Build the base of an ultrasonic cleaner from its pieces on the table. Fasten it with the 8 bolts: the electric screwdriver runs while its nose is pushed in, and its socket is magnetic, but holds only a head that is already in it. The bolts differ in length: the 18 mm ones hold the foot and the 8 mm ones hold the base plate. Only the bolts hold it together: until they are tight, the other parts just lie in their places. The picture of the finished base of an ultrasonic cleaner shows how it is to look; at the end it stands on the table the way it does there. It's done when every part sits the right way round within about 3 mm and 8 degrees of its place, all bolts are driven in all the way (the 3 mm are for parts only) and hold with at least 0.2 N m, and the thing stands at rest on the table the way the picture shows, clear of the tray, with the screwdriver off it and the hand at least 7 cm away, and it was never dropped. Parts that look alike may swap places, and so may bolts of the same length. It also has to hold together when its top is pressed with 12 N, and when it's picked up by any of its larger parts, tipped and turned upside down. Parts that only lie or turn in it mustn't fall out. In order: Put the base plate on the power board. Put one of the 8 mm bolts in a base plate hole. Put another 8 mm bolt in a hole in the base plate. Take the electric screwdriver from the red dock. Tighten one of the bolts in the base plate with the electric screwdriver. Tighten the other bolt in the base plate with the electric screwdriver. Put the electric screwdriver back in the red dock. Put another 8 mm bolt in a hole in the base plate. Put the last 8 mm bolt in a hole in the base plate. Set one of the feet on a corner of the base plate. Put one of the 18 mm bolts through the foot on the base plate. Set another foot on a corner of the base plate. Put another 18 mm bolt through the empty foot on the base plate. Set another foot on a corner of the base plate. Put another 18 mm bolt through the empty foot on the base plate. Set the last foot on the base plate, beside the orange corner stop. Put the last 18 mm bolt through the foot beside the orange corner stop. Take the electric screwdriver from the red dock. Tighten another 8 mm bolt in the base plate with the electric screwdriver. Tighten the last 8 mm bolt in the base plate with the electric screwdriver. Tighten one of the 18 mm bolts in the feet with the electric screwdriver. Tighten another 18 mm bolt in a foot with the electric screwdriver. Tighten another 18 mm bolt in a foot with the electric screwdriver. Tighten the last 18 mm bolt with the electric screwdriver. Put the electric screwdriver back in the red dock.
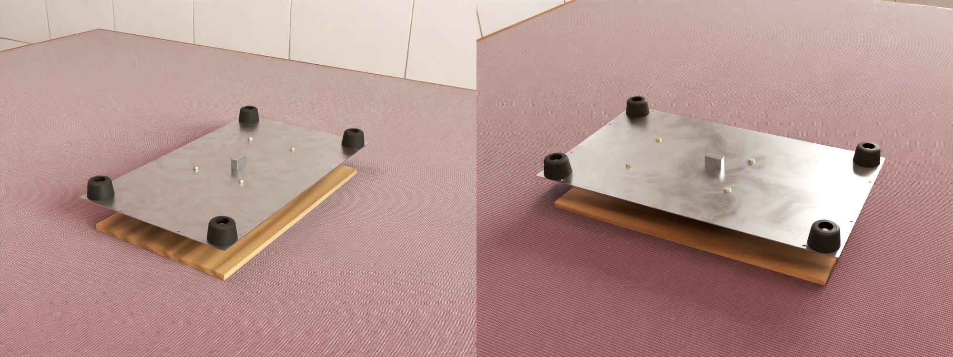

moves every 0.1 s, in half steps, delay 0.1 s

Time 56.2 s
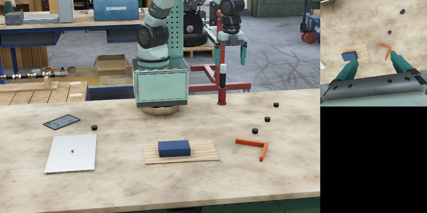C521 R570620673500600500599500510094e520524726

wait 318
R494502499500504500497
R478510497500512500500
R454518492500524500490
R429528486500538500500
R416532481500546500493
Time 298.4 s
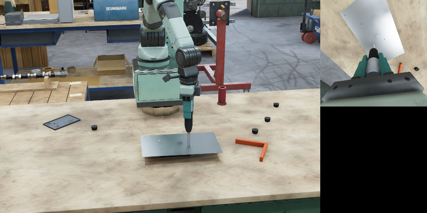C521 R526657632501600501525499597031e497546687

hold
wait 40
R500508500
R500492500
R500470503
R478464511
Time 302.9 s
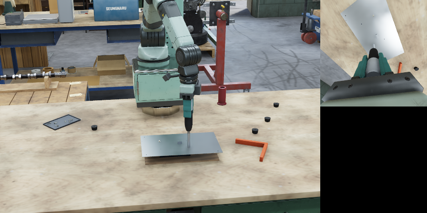C521 R526655632501600500525499597031e497545689

R452466523
R430480533498500501500
R420494540500500503500
R426500538
R435498534
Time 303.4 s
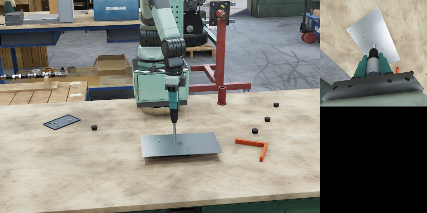C521 R510651640500600500525500597031e490537696

R454498525
R468498517
R484498509
R494498502
hold
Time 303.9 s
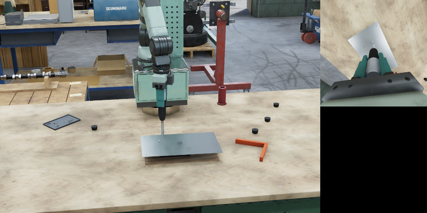C521 R501651645500600500525500597031e484534700

hold
R500498500
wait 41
R494502499
R487510500
R483512500
R487508502
R493506500
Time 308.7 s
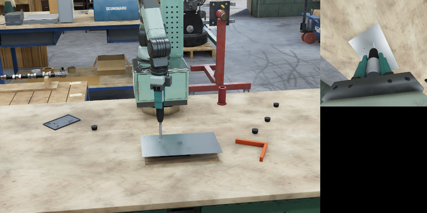C521 R498652645500600500525500597031e483535699

R497508500
hold
R500500500
hold
hold
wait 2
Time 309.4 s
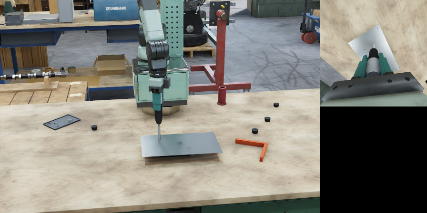C521 R497654645500600500525500597031e483536699

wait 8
R500500500
hold
R500500500
R500500500
R500500500
R500500500
R500500500
R500500500
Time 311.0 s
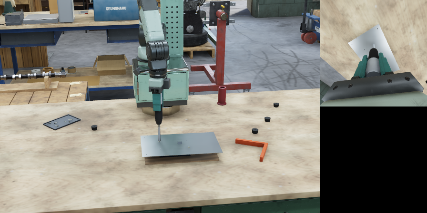C521 R497655645500600500525500597031e483536698

R500502500
hold
hold
R500500500
hold
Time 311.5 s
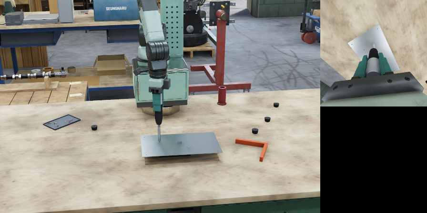C521 R497655645500600500525500597031e483536698

hold
hold
hold
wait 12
R500494500
R500488500
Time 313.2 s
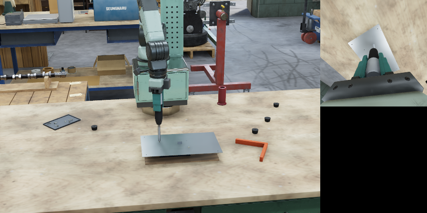C521 R497655645500600500525500597031e483536698

R504486499
R510490497
R513492498
R512494499
R507494500
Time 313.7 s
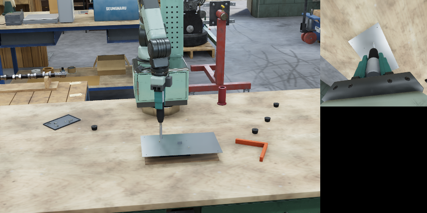C521 R499652645500600500525500597031e484535699

hold
R502498499
hold
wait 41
R494500502
R485504506
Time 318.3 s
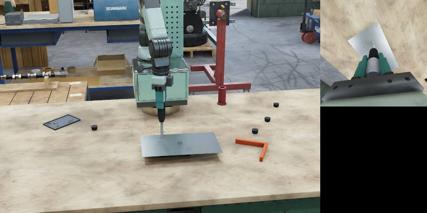C521 R500652645500600500525500597031e484535699

R484508505
R492508503
R498506501
hold
hold
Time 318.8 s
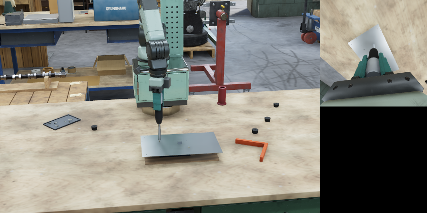C521 R498654646500600500525500597031e483535699

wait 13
R498498501497500500500
R500498503
hold
hold
hold
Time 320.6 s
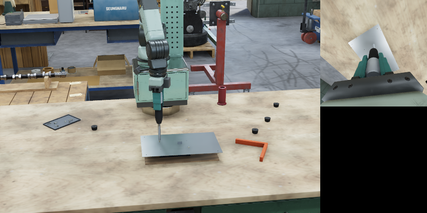C521 R498654646500600499525501597031e483535699

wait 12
R500500500
hold
R500500500
R500500500
R500500500
R500500500
R500500500
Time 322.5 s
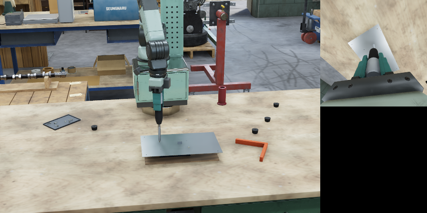C521 R498655646500600499525501597031e483535699

R500500500
R500500500
R500500500
R500500500
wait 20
R500502500
R500506500
R500510500
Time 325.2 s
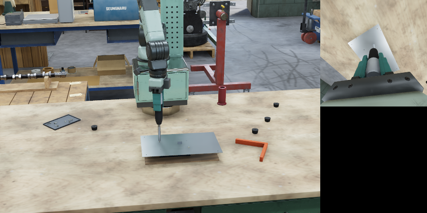C521 R497655646500600499525501597031e483535699

hold
R500508500
R500508500
R500508500
hold
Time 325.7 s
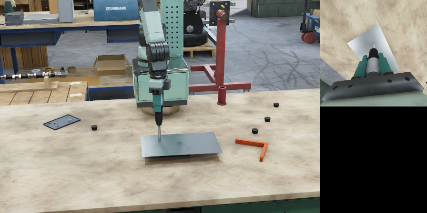C521 R498656646500600499525501597031e483536698

hold
R500506500
R500508500
hold
R500508500
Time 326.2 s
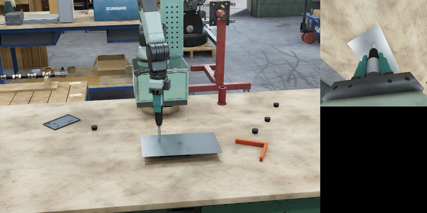C521 R498657646500600499525501597031e483536698

hold
hold
R500508500
hold
R500508500
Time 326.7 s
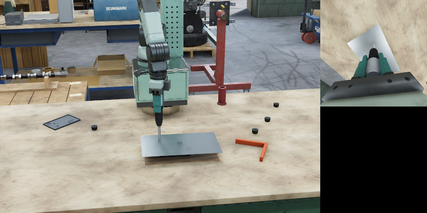C521 R498657646500600499525501597031e483536698

hold
R500508500
hold
R500508500
R500510500
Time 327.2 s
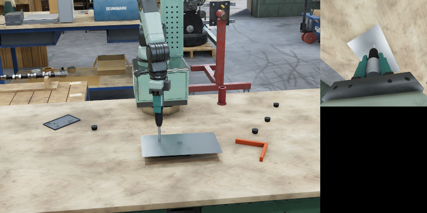C521 R498657646500600499525501597031e483536697

hold
hold
R500508500
hold
hold
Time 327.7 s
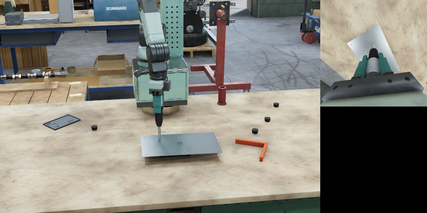C521 R498657646500600499525501597031e483537697

R500508500
hold
R500510500
hold
hold
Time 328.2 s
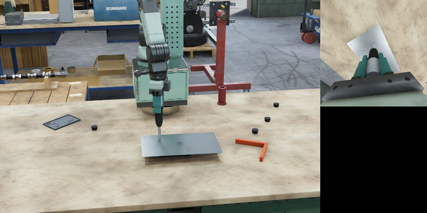C521 R498657646500600499525501597031e483537697

R498508501
R498508501
hold
hold
hold
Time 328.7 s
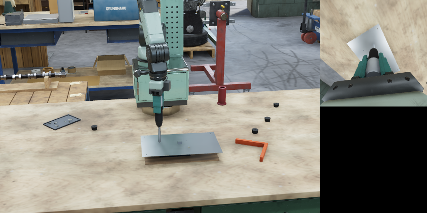C521 R498657646500600499525501597031e483537697

R500510500
hold
hold
R500508500
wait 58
R498498501
R500476500
R506452505500498500500
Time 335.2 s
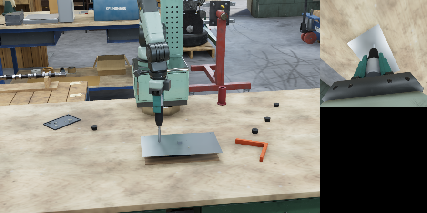C521 R498655646500600499525501597031e483536699

R519432516500494500500
R537438532500486500500
R560460553500478500500
R575478566500474500500
R577486569500472500500
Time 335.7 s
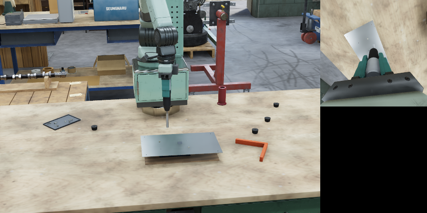C521 R510643657500600499510501600031e488527711

R577486569500472500500
R575484569500472500500
R575484569502470499500
R573484567502470499500
R576484568500472500500
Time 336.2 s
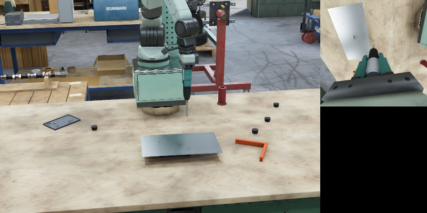C521 R529639674500600499485501599031e494522719

R579486568500472500500
R577490569503472500500
R578490574502472499500
R570492580500472500500
R557498592500472500500
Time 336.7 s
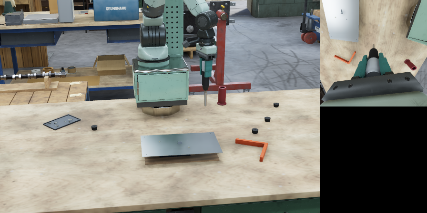C521 R550636694501600499459501591031e501520726

R541502597500474500500
R536500601500474500500
R537500602502474499500
R536502603502474499500
R533502603500474500500
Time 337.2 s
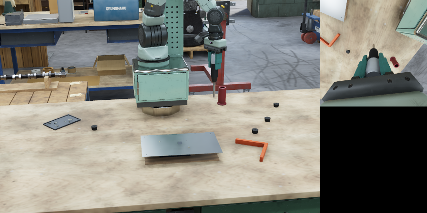C521 R561637721501600499437501578031e507519734

R532500601500476500500
R533498600502476499500
R535496599503474500500
R538498599501474502500
R537502602500474500500
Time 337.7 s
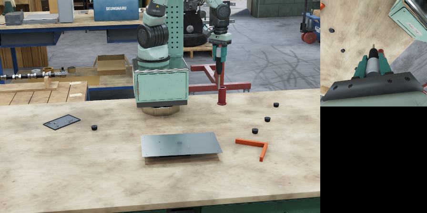C521 R571637752500600499419501558031e516520738

R534504595502476499500
R527504582502478499500
R519504566500482500500
R516502548500488500500
R510502527500494500500
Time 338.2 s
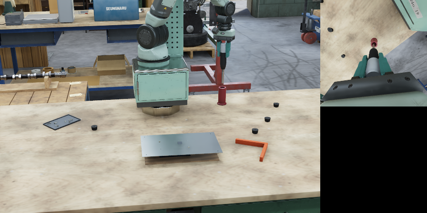C521 R578638772500600499409501542031e528524741

R504500512
hold
R500498500
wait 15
R500498497
R496502488501498502500
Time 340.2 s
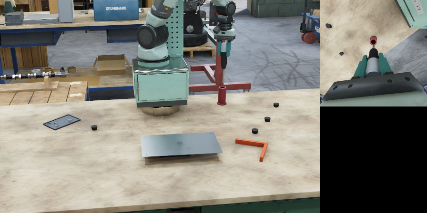C521 R579638774500600499409501542031e529524741

R493510480
R496528485
R501544494
R503552500
R503558500
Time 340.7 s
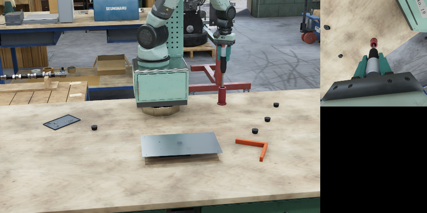C521 R578646771500600500409500541031e535528739

R500558500
R498550501
R498538501
R496526501
R497512500
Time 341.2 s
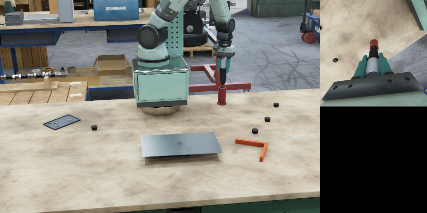C521 R578659771500600499409500541031e544533740

hold
R500498500
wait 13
R500498503
hold
hold
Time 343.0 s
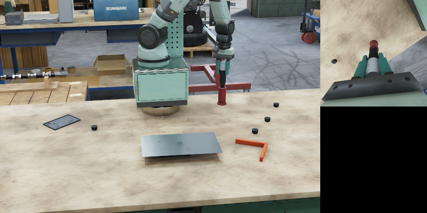C521 R578661771500600499409500541031e545534741

hold
R501498502
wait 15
R500502500
R500506500
R500508500
R500508500
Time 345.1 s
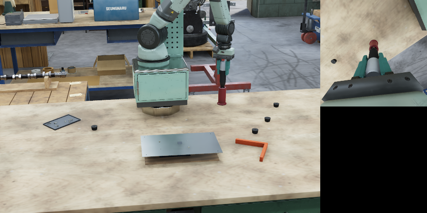C521 R578662771500600499409500541031e547534741

R500508500
R500506500
R500506500
R500508500
hold
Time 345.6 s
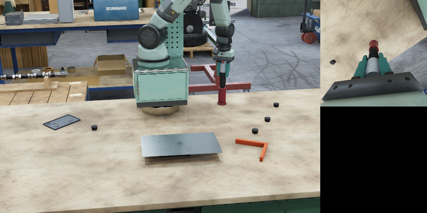C521 R578664771500600499409500541031e548535742

hold
hold
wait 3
R500500500500500500531
hold
hold
